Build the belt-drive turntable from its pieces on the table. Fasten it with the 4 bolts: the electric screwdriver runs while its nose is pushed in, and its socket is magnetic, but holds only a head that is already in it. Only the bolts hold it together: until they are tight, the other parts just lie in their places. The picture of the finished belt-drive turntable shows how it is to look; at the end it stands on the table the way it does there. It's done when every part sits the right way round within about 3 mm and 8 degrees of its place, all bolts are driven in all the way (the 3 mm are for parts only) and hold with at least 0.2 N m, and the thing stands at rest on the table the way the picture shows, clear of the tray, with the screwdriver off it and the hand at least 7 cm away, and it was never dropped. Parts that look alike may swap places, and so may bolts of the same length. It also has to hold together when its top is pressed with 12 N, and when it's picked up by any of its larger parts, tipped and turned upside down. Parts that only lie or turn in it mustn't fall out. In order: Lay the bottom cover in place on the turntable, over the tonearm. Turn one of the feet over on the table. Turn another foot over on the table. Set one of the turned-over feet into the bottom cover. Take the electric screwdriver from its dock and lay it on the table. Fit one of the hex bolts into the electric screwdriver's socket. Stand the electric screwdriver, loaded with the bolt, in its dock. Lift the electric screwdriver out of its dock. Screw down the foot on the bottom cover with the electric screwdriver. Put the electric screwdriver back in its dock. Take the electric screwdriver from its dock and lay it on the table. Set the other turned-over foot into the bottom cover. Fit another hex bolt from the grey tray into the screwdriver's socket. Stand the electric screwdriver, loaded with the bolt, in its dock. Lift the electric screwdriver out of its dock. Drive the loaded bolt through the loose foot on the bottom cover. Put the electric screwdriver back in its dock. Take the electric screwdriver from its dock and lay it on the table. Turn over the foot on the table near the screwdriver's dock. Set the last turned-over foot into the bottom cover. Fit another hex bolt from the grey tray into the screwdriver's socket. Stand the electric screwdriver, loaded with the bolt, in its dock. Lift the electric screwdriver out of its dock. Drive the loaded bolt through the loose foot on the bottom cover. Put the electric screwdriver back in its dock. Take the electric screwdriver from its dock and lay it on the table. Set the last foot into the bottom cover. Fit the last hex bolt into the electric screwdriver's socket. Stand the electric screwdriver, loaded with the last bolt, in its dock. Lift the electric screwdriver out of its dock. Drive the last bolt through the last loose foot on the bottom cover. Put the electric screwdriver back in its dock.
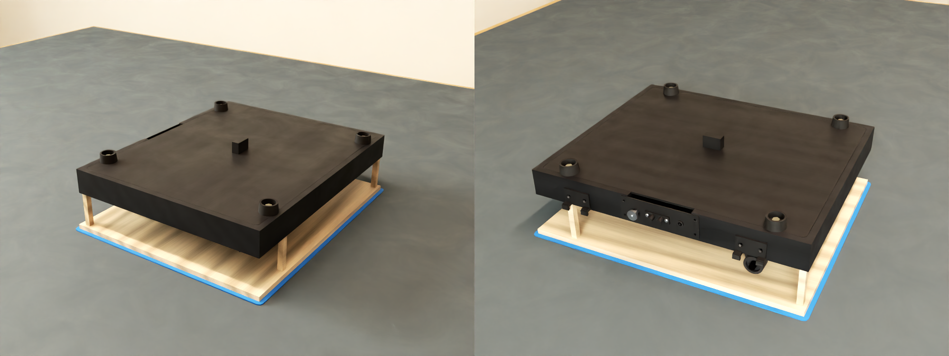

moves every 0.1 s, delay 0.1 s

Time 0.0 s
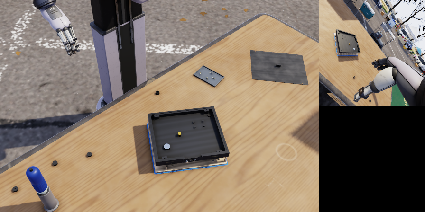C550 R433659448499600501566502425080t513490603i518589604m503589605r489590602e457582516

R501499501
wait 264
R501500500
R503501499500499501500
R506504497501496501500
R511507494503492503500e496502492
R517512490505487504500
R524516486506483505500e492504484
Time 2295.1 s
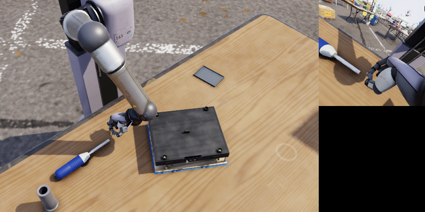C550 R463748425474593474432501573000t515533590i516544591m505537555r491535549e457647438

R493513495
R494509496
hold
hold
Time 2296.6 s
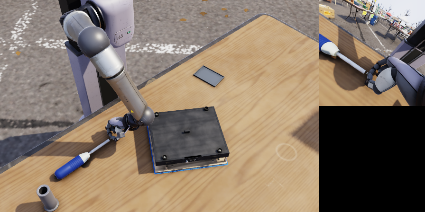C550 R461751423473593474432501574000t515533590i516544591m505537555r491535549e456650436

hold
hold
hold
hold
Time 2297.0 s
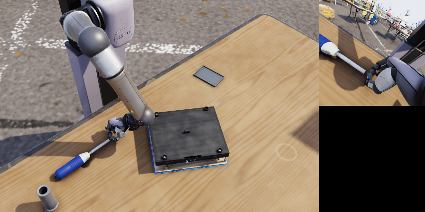C550 R461751423473593474432501574000t516533591i516544591m505537555r491535549e456650436

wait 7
Ri500498499
hold
hold
hold
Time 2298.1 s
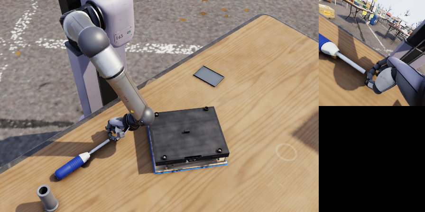C550 R461751423473593474432501574000t516533591i516544592m505537555r491535549e456650436

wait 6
Rt500503498
hold
hold
hold
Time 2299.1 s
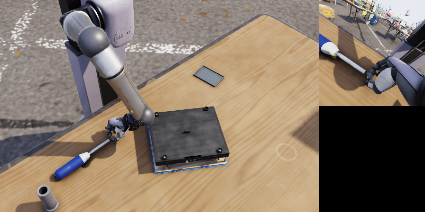C550 R461751423473593474432501574000t515533591i516544592m505537555r491535549e456650436

hold
hold
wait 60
Rt499503498
hold
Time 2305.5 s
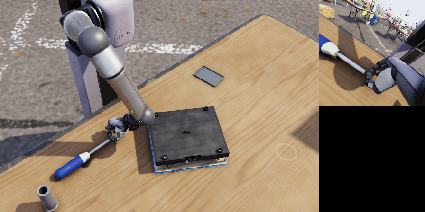C550 R461751423473593474432501574000t515533591i516544592m505537555r491535549e456650436

hold
Rt500503498
hold
hold
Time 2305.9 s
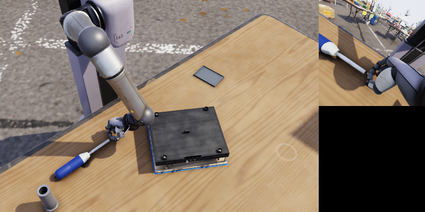C550 R461751423473593474432501574000t515533590i516544592m505537555r491535549e456650436

hold
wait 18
Rt501502499
hold
hold
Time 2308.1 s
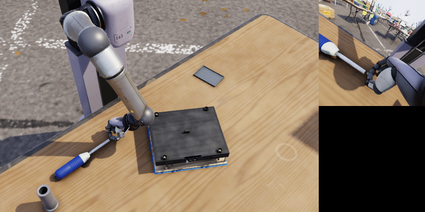C550 R461751423473593474432501574000t515533590i516544592m505537555r491535549e456650436

hold
hold
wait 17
Ri500497498
hold
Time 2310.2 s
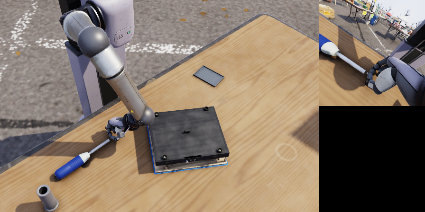C550 R461751423473593474432501574000t515533590i516544592m505537555r491535549e456650436

hold
hold
hold
hold
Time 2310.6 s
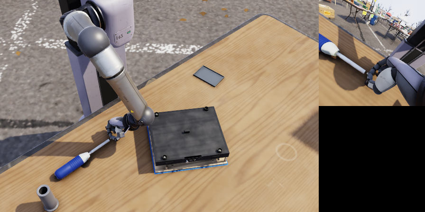C550 R461751423473593474432501574000t515533590i516544592m505537555r491535549e456650436

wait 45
Rt500502499
hold
hold
hold
hold
hold
hold
hold
hold
hold
hold
hold
hold
hold
hold
hold
hold
hold
hold
hold
hold
hold
B500498500
B501495500
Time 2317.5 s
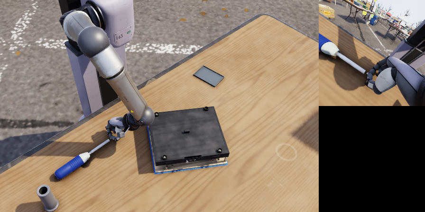C550 R461751423473593474432501574000t515533590i516544591m505537555r491535549e456650436

B501495500
hold
hold
hold
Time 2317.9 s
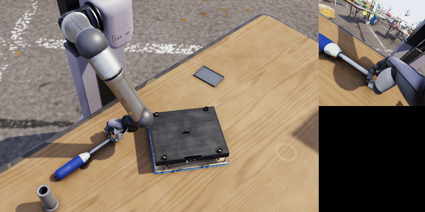C550 R460751422473593474432501574000t515533590i516544591m505537555r491535549e455650435

hold
hold
hold
hold
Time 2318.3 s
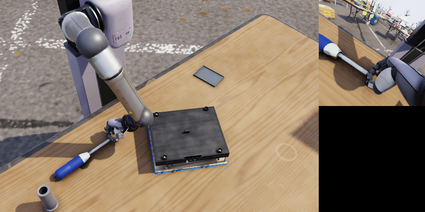C550 R460751422473593474432501574000t515533590i516544591m505537555r491535549e455650435

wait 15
R500499500
R499499500
hold
hold
R499500501
hold
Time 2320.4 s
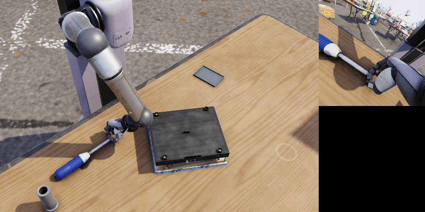C550 R460751422473593474432501574000t515533590i516544591m505537555r491535549e455650435

hold
R500500501
hold
R500500501
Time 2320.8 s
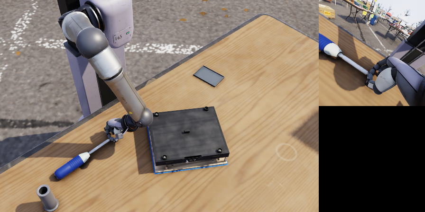C550 R460752422473593474432501574000t515533590i516544591m505537555r491535549e455650435

R500500501
R500500501
hold
hold
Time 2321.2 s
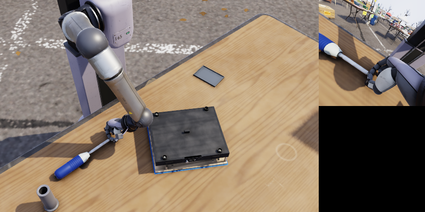C550 R460752422473593474432501574000t515533590i516544591m505537555r491535549e455650435

R500500500
hold
hold
hold
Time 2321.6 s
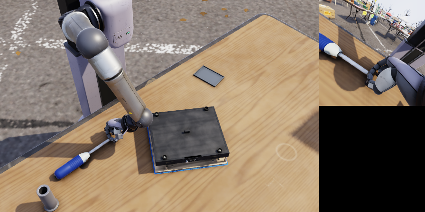C550 R460752422473593474432501574000t515533590i516544591m505537555r491535549e455650435

hold
hold
hold
hold
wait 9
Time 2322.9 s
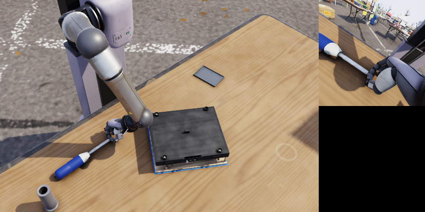C550 R460752422473593474432501574000t515533590i516544591m505537555r491535549e455650435

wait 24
Ri500498499
hold
hold
Rt501503498
hold
hold
hold
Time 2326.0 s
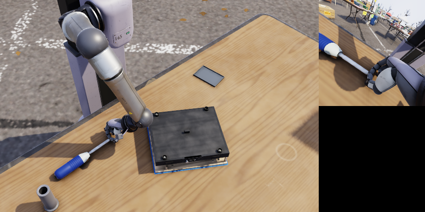C550 R459752422473593474432501574000t515533590i516544591m505537555r491535549e455650435

Rt500503499
hold
hold
hold
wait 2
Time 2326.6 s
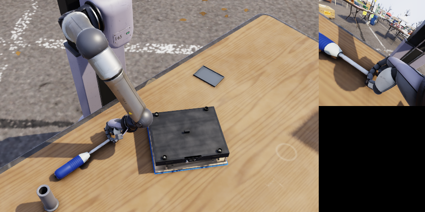C550 R459752422473593474432501574000t515533590i516544592m505537555r491535549e455650435

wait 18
Rt500502499
hold
hold
hold
hold
hold
hold
hold
Ri501497498
hold
hold
hold
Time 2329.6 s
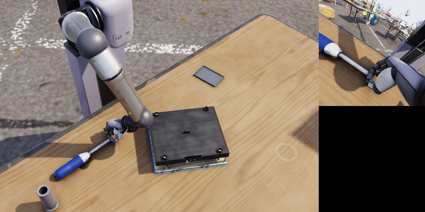C550 R460752422473593474432501574000t515533590i516544591m505537555r491535549e455650435

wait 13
R499499501
R499499502
hold
R498499502
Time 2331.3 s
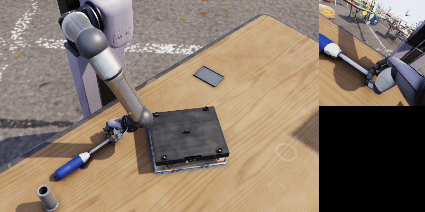C550 R459752422473593474432501574000t515533590i516544591m505537555r491535549e455650435

hold
R498499502
hold
R499499502
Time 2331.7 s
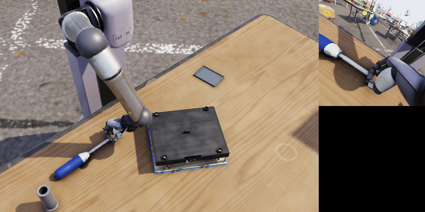C550 R459752422473593474432501574000t515533590i516544591m505537555r491535549e455650435

R499499502
R499499502
R499499502
R499499502
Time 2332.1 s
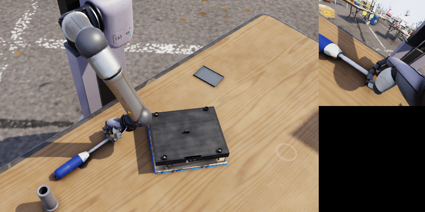C550 R458752423473593474432501574000t515533590i516544591m505537555r491535549e455650435

hold
R499499501
R499499501
hold
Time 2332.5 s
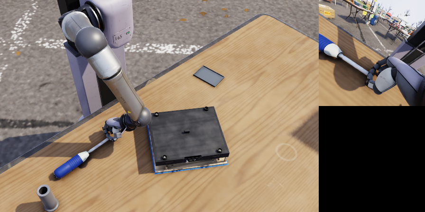C550 R458752423473593474432501574000t515533590i516544591m505537555r491535549e455650435

hold
hold
hold
hold
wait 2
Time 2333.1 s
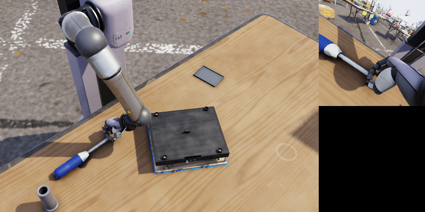C550 R458752423473593474432501574000t515533590i516544591m505537555r491535549e455649435

Re503499502
hold
hold
hold
hold
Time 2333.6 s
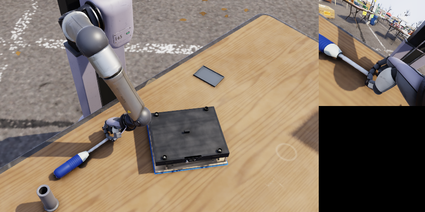C550 R458752423473593474432501574000t515533590i516544591m505537555r491535549e455649436

hold
hold
hold
Rt501503499
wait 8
Ri500498499
hold
hold
hold
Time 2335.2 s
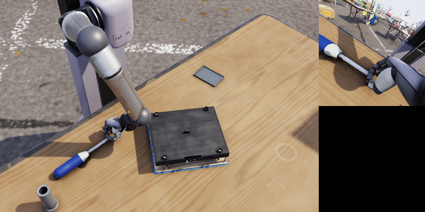C550 R458751423473593474432501574000t515533590i516544591m505537555r491535549e455649436

hold
hold
hold
hold
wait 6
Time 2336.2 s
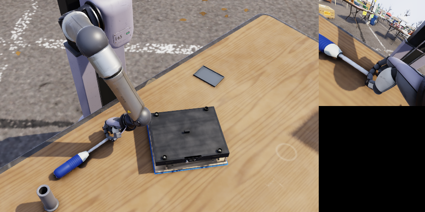C550 R458751423473593474432501574000t515533590i516544591m505537555r491535549e455649436

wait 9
Rt502503498
hold
hold
hold
hold
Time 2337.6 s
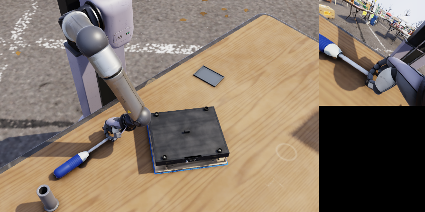C550 R458752423473593474432501574000t515533590i516544591m505537555r491535549e455649436

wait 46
Rt501502499
hold
R499499501
R499499502
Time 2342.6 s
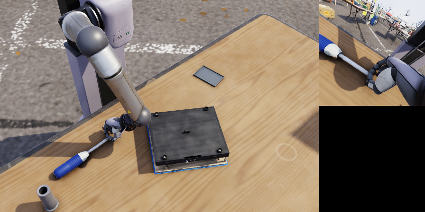C550 R458752423473593474432501574000t515533590i516544591m505537555r491535549e455649436

hold
R499499502
R499499502
R499499502
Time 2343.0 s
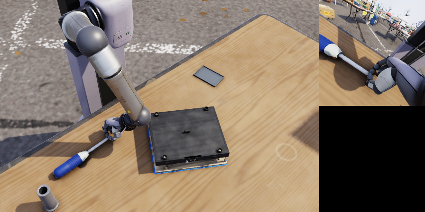C550 R458751423473593474432501574000t515533590i516544591m505537555r491535549e455649436

R499499502
R499499502
R499499502
R499499502
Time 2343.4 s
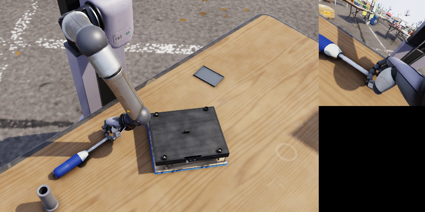C550 R458751424473593474432501574000t515533590i516544592m505537555r491535549e455649436

R499499502i500497498
R499499502
R499499502
hold
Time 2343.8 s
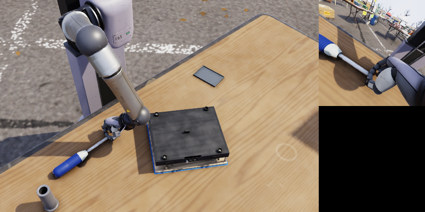C550 R457751424473593474432501574000t515533590i516544591m505537555r491535549e455649436

hold
hold
hold
hold
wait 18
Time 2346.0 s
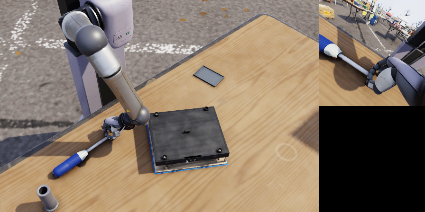C550 R457751424473593474432501574000t515533590i516544591m505537555r491535549e455648436

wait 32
R499499502
hold
hold
R499499502
R499499502
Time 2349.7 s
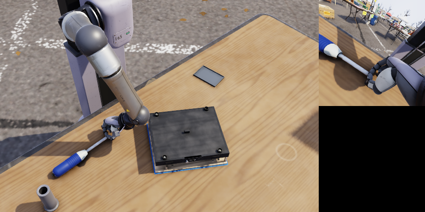C550 R457751424473593474432501574000t515533590i516544591m505537555r491535549e455648436

R499499502
R499499502
R499499502
R499499502
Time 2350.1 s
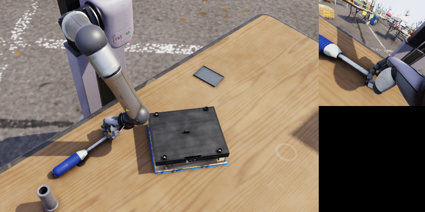C550 R456751425473593474432501574000t515533590i516544591m505537555r491535549e455648436

R499499502
R499499502
R499499502
R499499502
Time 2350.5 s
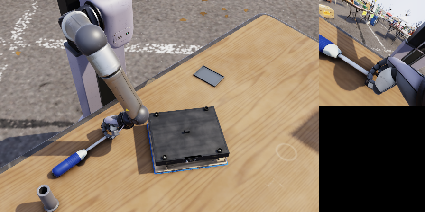C550 R456751425473593474432501574000t515533590i516544591m505537555r491535549e455648436

hold
hold
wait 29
Ri501496498
hold
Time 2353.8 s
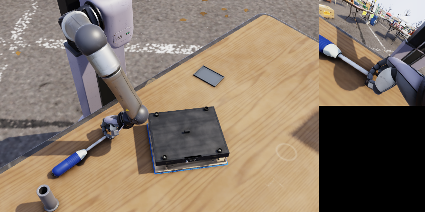C550 R456751425473593474432501574000t515533590i516544591m505537555r491535549e455648436

hold
hold
Rt500502499
hold
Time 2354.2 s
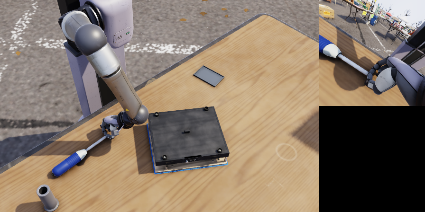C550 R456751425473593474432501574000t515533590i516544591m505537555r491535549e455648436

Ri500497498
hold
R500499501
hold
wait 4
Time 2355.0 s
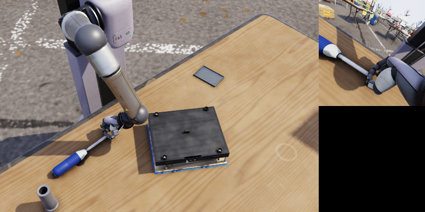C550 R456751425473593474432501574000t515533590i516544591m505537555r491535549e455648436

hold
hold
hold
hold
hold
hold
hold
hold
Rt501503499
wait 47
R499499502
hold
hold
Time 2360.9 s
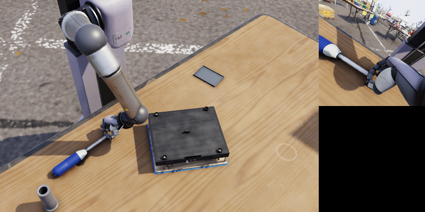C550 R456751426473593474432501574000t515533590i516544592m505537555r491535549e455648436

R499499502
R498499502
hold
R499499502
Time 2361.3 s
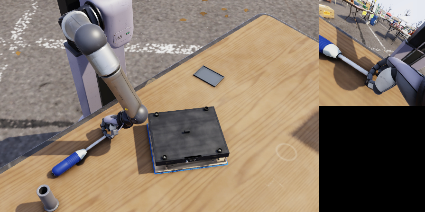C550 R455751426473593474432501574000t515533590i516544592m505537555r491535549e454648436

R499499502
R499499502
R499499502
R499499502
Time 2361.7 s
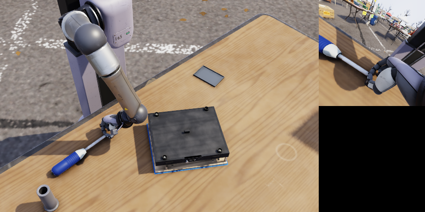C550 R455751426473593474432501574000t515533590i516544592m505537555r491535549e454647436

hold
hold
hold
hold
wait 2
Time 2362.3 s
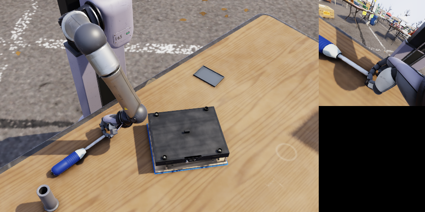C550 R455751426473593474432501574000t515533590i516544592m505537555r491535549e454647436

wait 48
R500499502
R501499502
R502499503
R503498504
R504499505
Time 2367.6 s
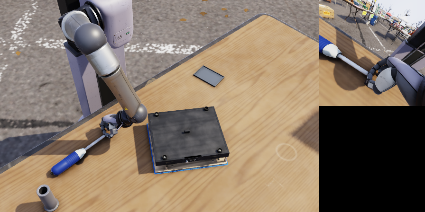C550 R455751427473593474432501574000t516533591i516544592m505537555r491535549e454647436

R505499506
R505499506
R505499506
R504498505
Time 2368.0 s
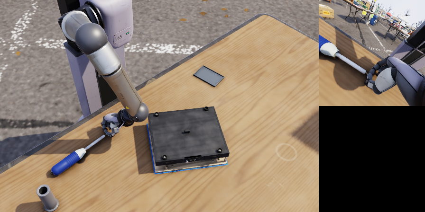C550 R456751428473593474432501574000t516534590i516543591m505537555r491535549e455647437

R503498504t499503498
R502499503
hold
Rt500502499
